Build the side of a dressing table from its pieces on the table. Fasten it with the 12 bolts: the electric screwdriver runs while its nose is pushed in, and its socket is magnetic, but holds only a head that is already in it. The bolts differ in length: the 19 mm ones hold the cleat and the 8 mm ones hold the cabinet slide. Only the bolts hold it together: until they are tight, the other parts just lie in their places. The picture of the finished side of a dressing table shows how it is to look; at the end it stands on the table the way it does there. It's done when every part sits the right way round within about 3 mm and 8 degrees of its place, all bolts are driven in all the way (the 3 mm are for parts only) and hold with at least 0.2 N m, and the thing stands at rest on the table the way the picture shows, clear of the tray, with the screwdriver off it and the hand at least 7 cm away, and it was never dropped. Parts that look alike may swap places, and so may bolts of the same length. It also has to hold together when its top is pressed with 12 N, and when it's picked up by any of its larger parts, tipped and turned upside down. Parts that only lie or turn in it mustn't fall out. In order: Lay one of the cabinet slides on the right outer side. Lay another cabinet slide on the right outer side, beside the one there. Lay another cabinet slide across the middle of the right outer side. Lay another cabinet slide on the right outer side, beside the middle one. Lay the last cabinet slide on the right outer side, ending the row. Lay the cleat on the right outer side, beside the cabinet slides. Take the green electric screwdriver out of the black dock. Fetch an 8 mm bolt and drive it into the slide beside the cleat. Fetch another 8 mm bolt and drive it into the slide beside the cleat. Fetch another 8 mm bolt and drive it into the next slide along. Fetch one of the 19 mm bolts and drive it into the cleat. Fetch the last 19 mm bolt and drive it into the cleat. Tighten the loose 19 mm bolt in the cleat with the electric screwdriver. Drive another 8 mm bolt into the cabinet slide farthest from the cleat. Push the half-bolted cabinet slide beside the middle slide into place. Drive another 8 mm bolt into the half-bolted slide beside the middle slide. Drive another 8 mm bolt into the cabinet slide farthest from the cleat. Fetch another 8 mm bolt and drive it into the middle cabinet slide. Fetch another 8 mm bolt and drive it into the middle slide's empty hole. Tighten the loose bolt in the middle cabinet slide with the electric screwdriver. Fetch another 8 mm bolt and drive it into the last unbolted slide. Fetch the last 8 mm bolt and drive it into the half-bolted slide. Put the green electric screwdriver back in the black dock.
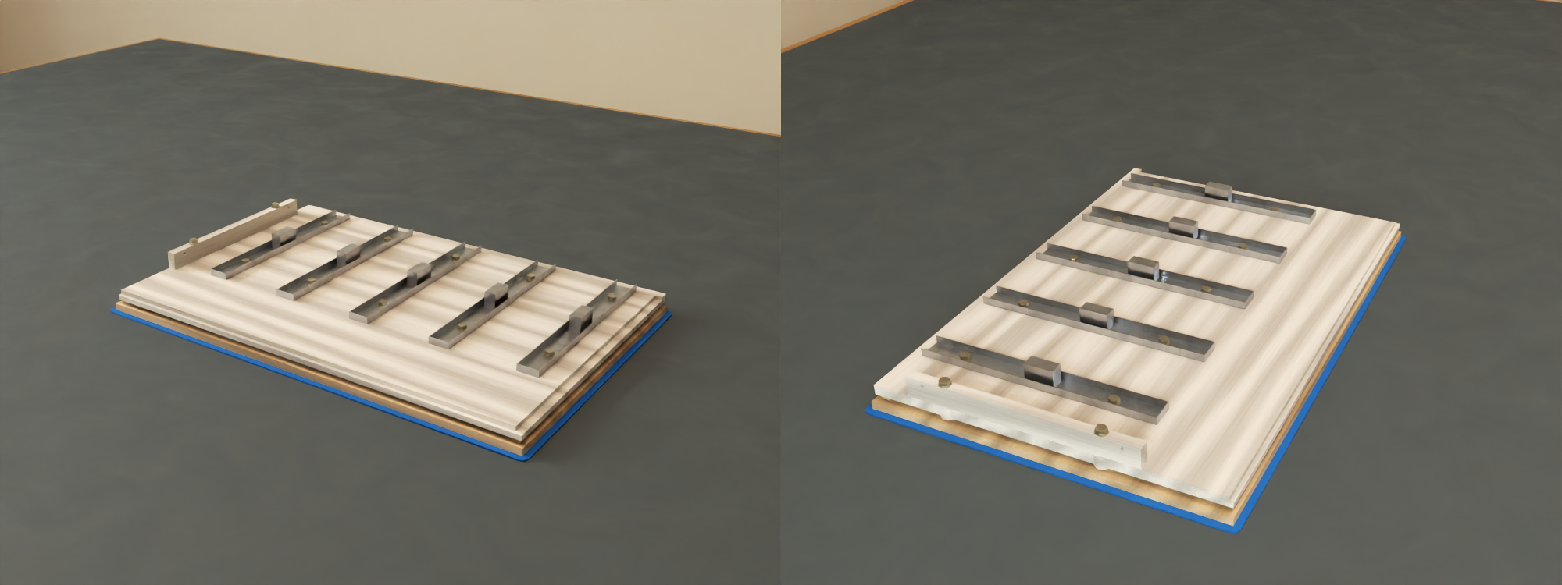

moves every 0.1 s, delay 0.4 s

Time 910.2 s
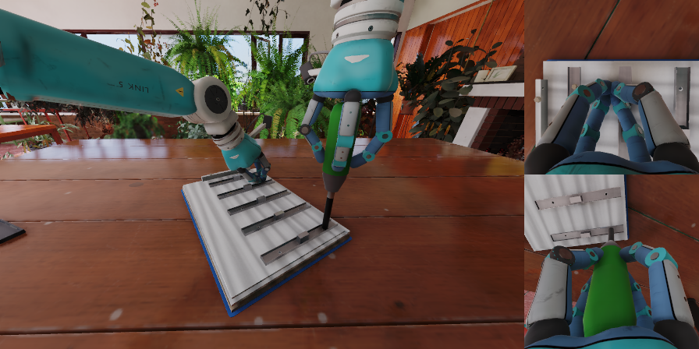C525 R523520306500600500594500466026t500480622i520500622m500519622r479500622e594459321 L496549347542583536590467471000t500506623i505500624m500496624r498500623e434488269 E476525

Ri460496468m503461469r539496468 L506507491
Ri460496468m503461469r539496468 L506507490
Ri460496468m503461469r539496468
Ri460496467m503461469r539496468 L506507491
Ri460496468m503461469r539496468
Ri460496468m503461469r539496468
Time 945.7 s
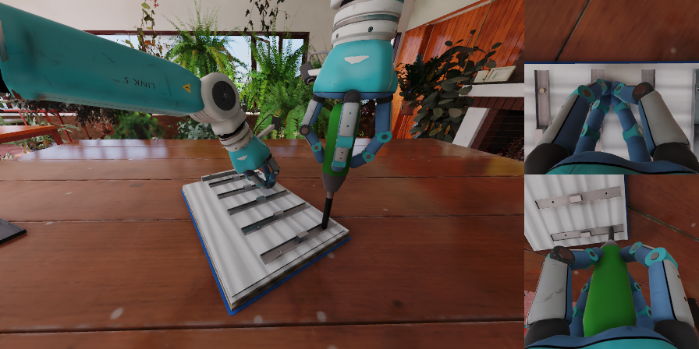C525 R525520306500600501594500465026t500480622i520500622m500519622r479500622e595459321 L503548341545585527588462472000t500506623i505500624m500496624r497500624e436487270 E476525

Ri460497468m503461468r539497468
Ri460497468m503460468r539497468
Ri460497468m503460468r539497468
Ri460497468m503460468r539497468
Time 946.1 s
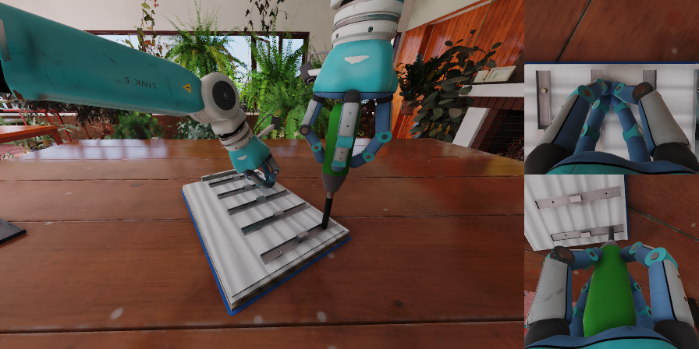C525 R525520306500600501594500465026t500480622i520500622m500519622r479500622e595459321 L502548341545585527588462472000t500506623i505500624m500496624r497500624e436487270 E476525

Ri460497468m503461468r539497468
Ri460497468m503461468r539497468
Ri460497468m503460468r539497468
Ri460497468m503460468r539497468
Ri460497468m503460468r539497468
Ri460497468m503460468r539497468
Ri460497468m503460468r539497468
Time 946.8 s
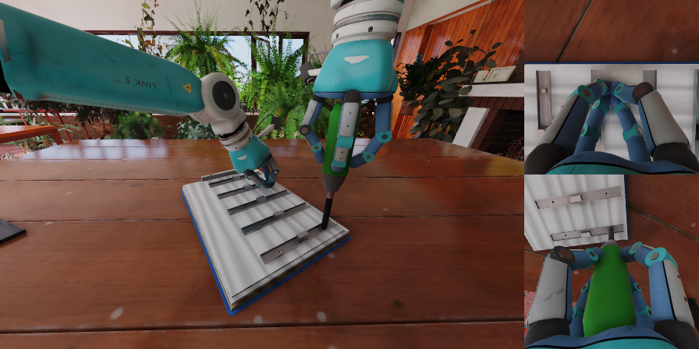C525 R525520306500600501594500465026t500480622i520500622m500519622r479500622e595459321 L502548341545585528588462472000t500506623i505500624m500496624r497500624e436487270 E476525

Ri460497468m503460468r539497468
Ri460497468m503460468r539497468
Ri460497468m503460468r539497468
Ri460497468m503460468r539497468
Ri460497468m503460468r539497468
Ri460497468m503460468r539497468
Ri460497468m503460468r539497468
Ri460497468m503460468r539497468
Ri460497468m503460467r539497467
Ri460497468m503460467r539497467
Ri460497468m503460467r539497467
Ri460497468m503461467r539497467
Ri460497468m503461467r539497467
Ri460497468m503460467r539497467
Ri460497468m503460467r539497467
Ri460497468m503460467r539497467
Ri460497468m503461467r539497467
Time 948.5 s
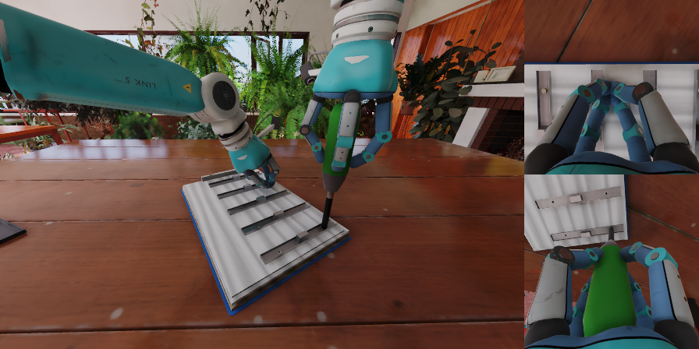C525 R525520306500600501594500465026t500480622i520500622m500519622r479500622e595459321 L502548341545585528588462472000t500506623i505500624m500496624r497500624e436487270 E476525

Ri460497468m503461467r539497467
Ri460497468m503460467r539497467
Ri460497468m503460467r539497467
Ri460497468m503460467r539497467
Ri460497468m503460467r539497467
Rt501531478i460497468m503460467r539497467
Rt501531478i460497468m503460467r539497467
Ri460497468m503460467r539497467
Ri460497468m503460467r539497467
Ri460497468m503460467r539497467
Ri460497468m503460467r539497467
Ri460497468m503460467r539497467
Ri460497468m503460467r539497467
Ri460497468m503460467r539497467
Ri460497468m503460467r539497467
